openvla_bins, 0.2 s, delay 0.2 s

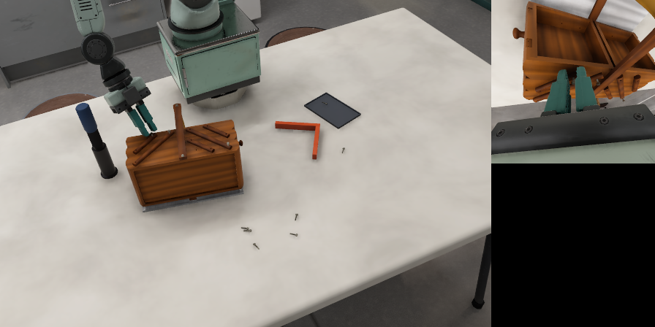R -244 -87 1171, 44 82 38, 75 -56 35, 13. Camera 920, -8 -71 -70

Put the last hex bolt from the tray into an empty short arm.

152 120 111 145 118 136 76
